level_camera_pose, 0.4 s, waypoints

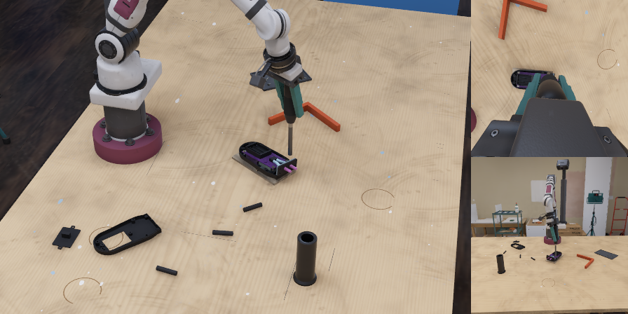R 119 985 1482, 21 96 18, 69 -1 -73, 32. Camera 1160, -1 60 80, 100 1 0
R530746621521596518569499427032

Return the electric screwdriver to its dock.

R531746622521596518569499427023
